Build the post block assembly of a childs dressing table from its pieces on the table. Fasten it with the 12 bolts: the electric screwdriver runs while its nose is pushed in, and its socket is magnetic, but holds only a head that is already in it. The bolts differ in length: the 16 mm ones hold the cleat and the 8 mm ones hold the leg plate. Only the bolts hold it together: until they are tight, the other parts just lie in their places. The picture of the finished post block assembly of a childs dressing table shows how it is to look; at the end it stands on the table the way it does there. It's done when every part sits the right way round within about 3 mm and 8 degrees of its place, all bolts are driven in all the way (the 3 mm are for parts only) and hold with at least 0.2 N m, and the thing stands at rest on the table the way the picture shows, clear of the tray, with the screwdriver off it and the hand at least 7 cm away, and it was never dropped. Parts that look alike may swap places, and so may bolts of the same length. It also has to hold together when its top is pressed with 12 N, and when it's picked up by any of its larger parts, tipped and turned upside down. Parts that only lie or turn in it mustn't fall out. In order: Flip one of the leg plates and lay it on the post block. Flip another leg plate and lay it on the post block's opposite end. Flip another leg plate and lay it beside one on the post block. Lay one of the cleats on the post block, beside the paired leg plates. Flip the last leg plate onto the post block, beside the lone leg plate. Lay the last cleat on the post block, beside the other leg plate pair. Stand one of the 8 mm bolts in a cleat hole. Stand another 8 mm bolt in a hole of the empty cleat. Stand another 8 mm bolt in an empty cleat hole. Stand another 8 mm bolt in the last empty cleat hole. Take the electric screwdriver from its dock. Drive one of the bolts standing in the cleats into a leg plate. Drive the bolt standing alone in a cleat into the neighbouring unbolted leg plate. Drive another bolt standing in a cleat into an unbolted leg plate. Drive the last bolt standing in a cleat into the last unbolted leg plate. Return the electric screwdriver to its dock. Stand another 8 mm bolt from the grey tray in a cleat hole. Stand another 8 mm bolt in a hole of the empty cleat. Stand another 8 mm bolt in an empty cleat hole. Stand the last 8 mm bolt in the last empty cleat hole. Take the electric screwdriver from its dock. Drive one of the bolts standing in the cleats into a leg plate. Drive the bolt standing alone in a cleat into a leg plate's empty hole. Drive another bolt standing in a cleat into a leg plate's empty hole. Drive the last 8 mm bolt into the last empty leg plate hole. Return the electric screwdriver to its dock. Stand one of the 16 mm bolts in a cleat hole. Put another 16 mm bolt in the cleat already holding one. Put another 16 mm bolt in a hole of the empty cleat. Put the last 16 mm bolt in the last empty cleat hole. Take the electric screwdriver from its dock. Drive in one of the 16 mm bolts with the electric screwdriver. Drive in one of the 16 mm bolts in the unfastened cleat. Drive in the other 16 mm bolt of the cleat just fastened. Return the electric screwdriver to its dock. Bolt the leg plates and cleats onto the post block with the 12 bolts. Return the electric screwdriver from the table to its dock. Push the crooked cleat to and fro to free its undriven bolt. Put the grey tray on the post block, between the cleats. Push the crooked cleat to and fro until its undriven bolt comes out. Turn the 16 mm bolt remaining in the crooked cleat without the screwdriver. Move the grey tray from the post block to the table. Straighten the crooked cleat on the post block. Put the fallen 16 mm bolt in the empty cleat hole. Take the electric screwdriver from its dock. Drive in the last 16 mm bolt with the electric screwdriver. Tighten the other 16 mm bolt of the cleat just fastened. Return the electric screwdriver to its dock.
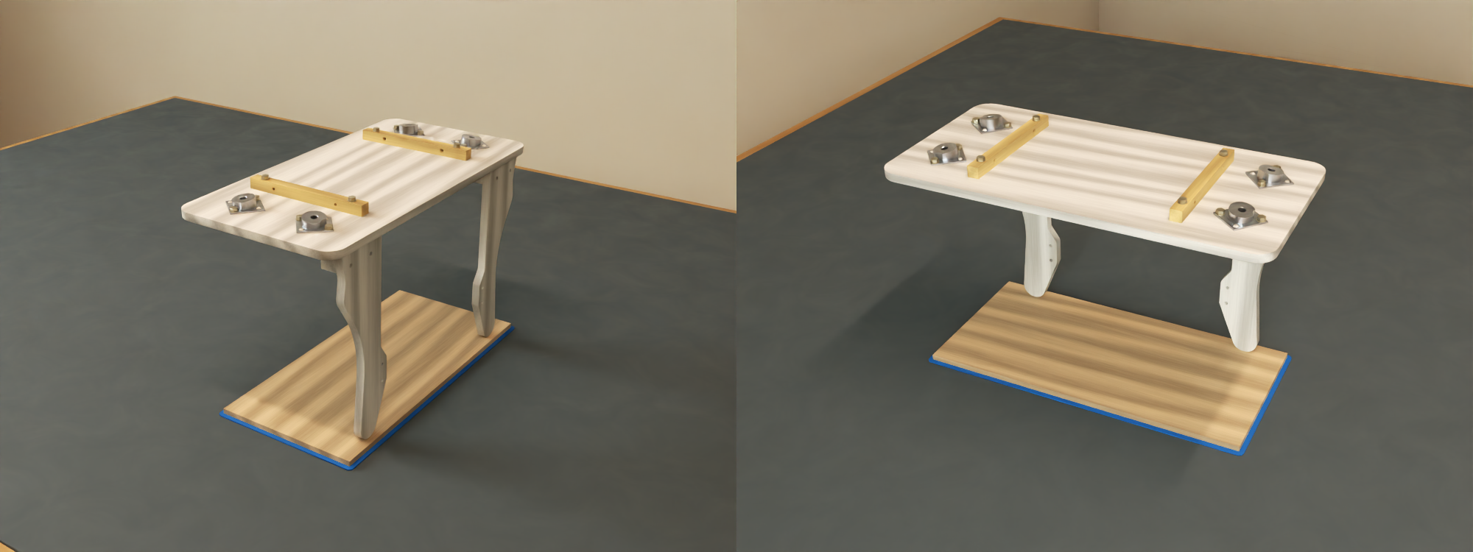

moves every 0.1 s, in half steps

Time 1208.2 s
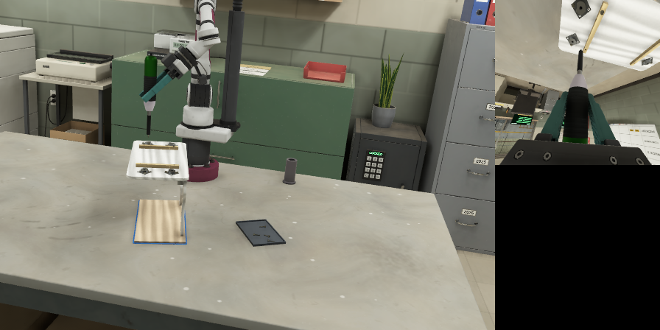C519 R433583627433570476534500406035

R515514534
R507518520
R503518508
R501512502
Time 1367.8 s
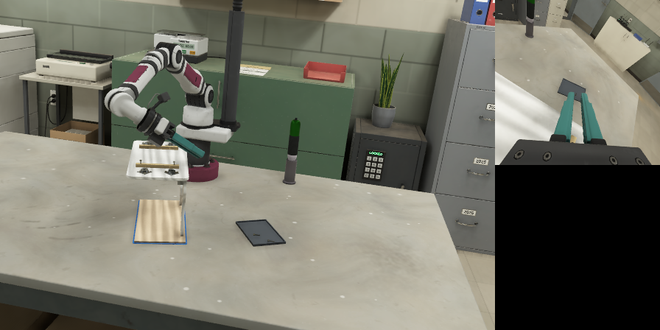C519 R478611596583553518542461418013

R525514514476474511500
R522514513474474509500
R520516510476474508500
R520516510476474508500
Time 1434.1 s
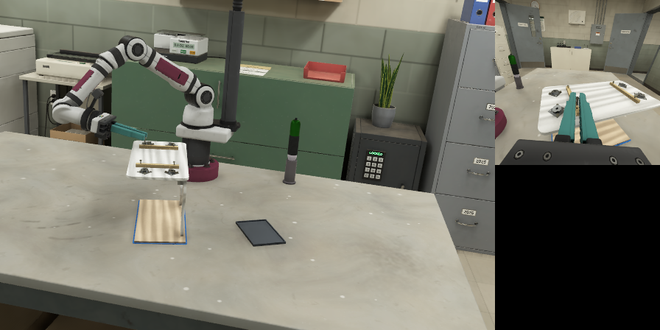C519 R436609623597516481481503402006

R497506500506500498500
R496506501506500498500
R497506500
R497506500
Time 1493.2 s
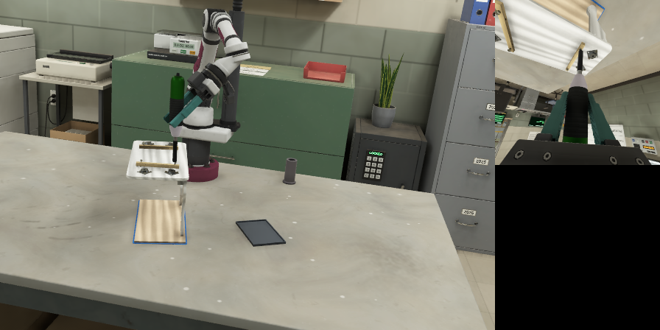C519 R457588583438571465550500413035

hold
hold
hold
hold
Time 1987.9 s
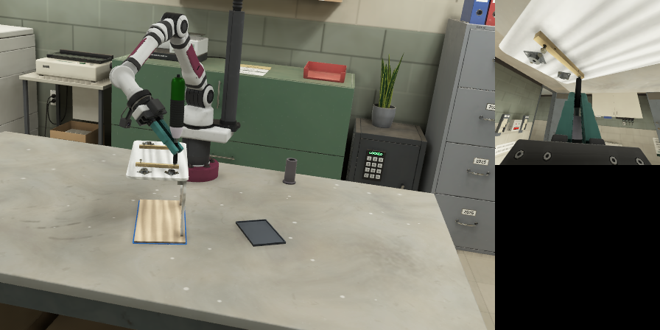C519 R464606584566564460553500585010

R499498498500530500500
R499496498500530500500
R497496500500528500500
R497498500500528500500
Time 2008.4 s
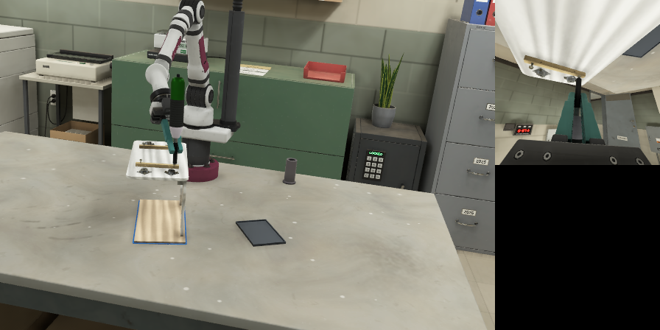C519 R463606583533564430591500542010

R500498500501500502500
hold
R501498502502498503500
R501496502505496504500
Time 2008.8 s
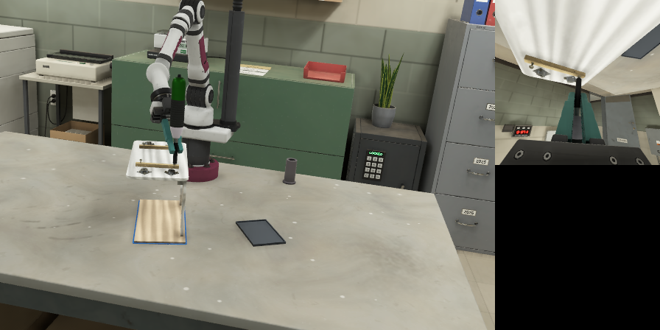C519 R463606583532565431591500542010

R501496502505496504500
R498498501504498502500
hold
hold
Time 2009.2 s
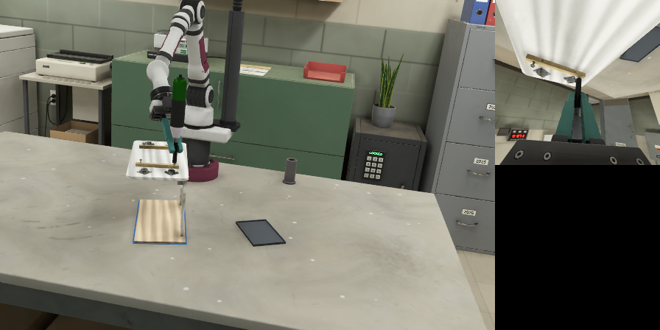C519 R463606583532568434590501544010

hold
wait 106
R500500500
R500502500
R501504502
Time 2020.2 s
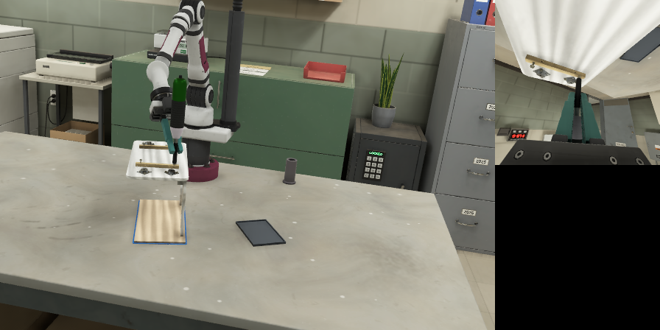C519 R463607583532568434590501544010

hold
R498500501
R497502500
hold
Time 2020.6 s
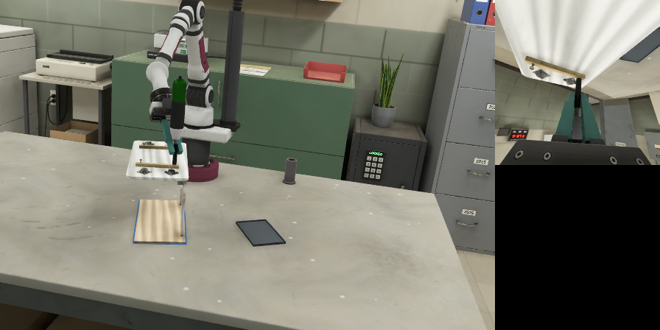C519 R463607583532568434590500544010

hold
R500502500
hold
hold
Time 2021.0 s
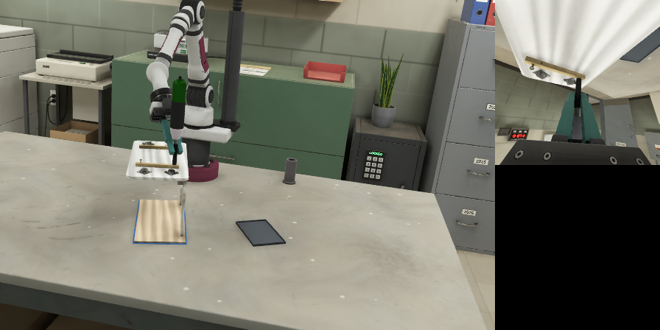C519 R463607583532567433590500544010

hold
hold
hold
hold
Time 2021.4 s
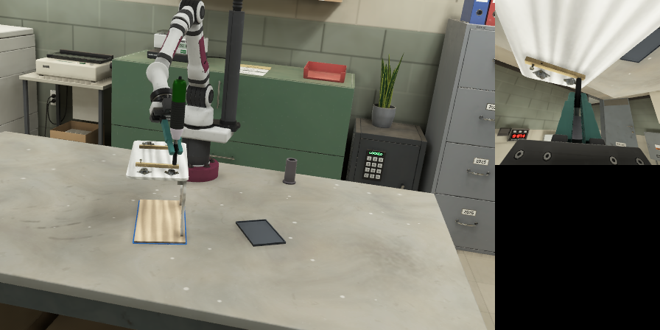C519 R463607583532567434590500544010

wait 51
R500500500500492500500
R503500500500480500500
R503500500500478500500
R500500500
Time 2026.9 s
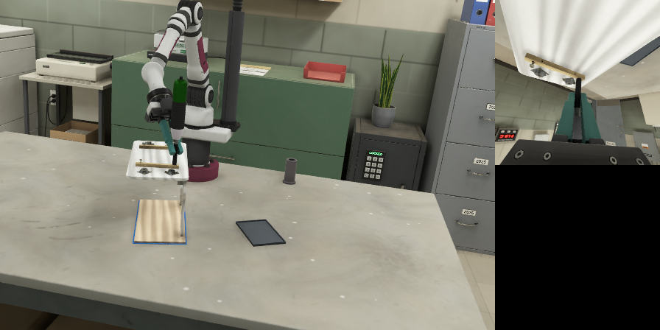C519 R463607583539568438585500553010

R500500500500496500500
hold
hold
hold
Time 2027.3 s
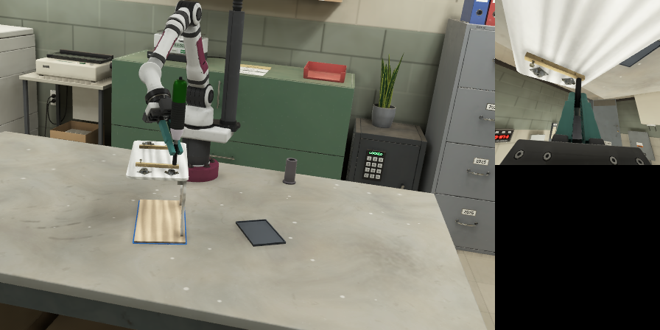C519 R463607583540568438584501555010

hold
hold
hold
hold
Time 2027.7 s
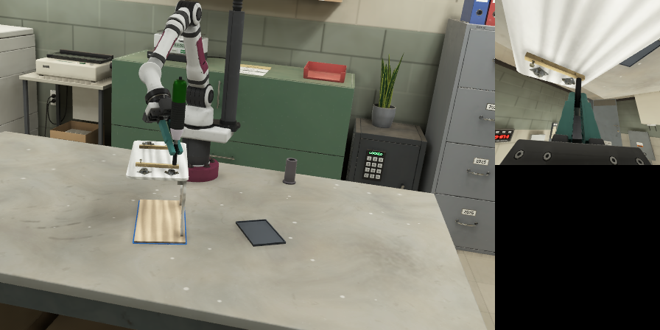C519 R463607583540568438584500555010

hold
hold
hold
hold
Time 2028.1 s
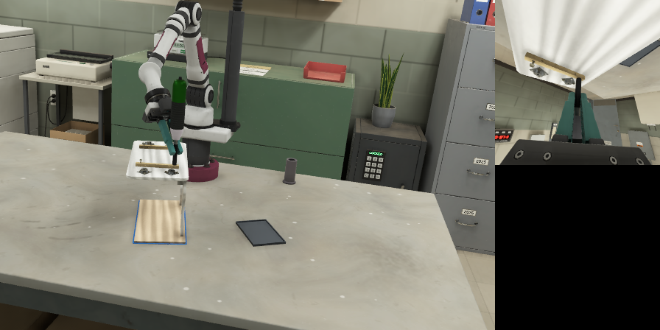C519 R463607583540568439584500555010

hold
hold
hold
hold
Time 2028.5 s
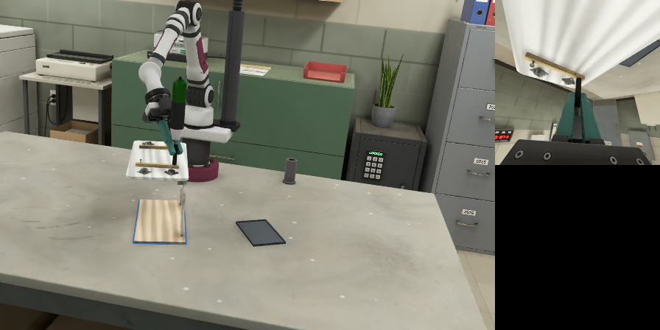C519 R463607583540568438584500555010

hold
hold
hold
hold
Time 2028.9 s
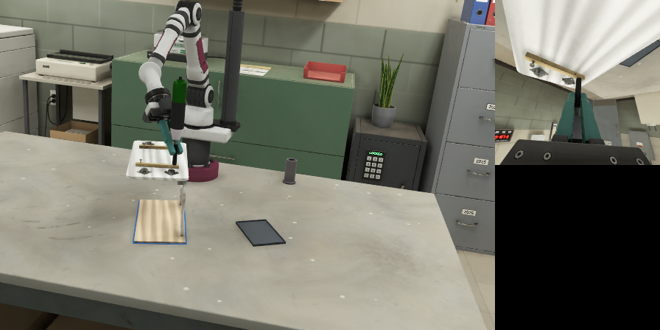C519 R463607583540568439584500555010

hold
hold
hold
hold
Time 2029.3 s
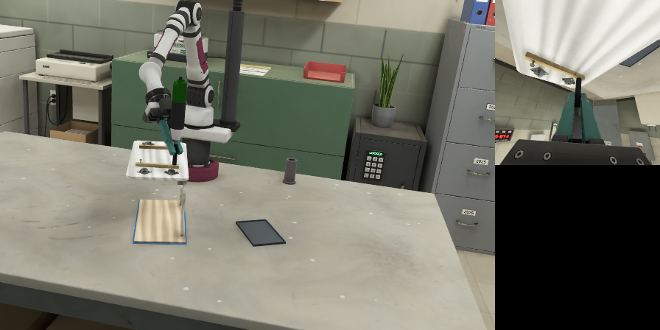C519 R463607583540568438584501555010

hold
hold
hold
hold
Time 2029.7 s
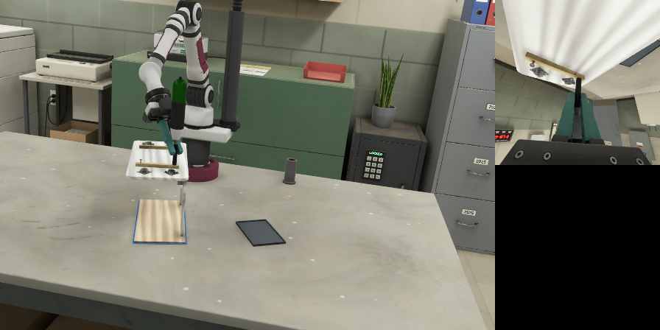C519 R463607583540568438584500555010

hold
hold
hold
hold
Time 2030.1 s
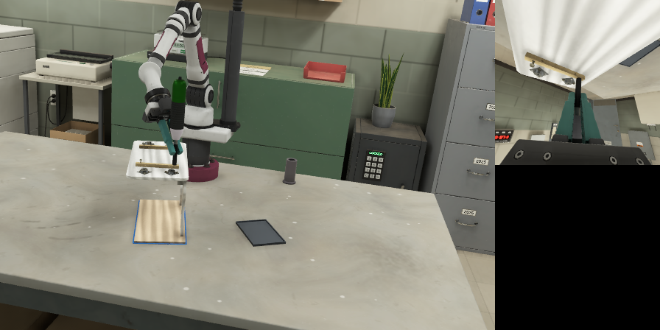C519 R463607583540568438584500555010

hold
hold
hold
hold
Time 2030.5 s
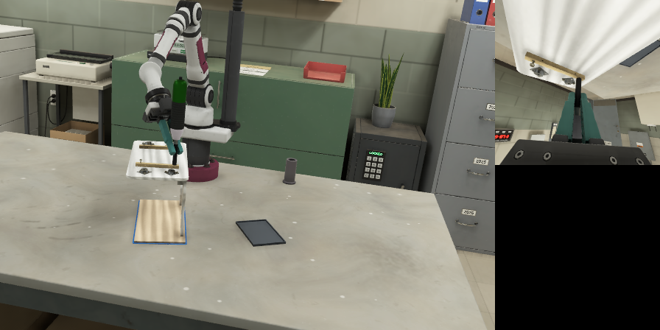C519 R463607583540568439584500555010

hold
hold
hold
hold
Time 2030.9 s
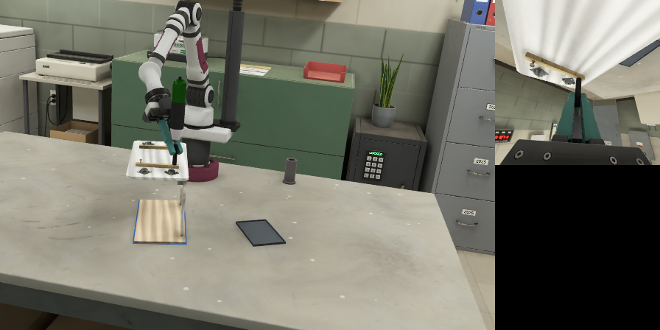C519 R463607583540568439584500555010

hold
hold
hold
hold
